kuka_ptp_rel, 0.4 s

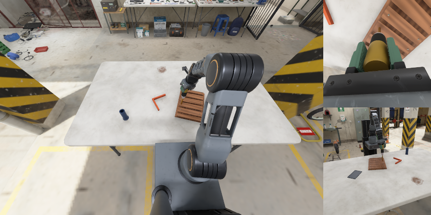R joints 6 25 108 15 35 135, 539 -19 210, 23 12 -97, 47 -88 0, 37. Torso joints 518. Base. Camera 10 164 773, 55 -2 -83, -3 -100 0

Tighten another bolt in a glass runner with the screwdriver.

PTP_REL {A1 -0.01, A2 0.03, A3 0.04, A4 0.02, A5 -0.07, A6 -0.02}
GRIP(27.8)
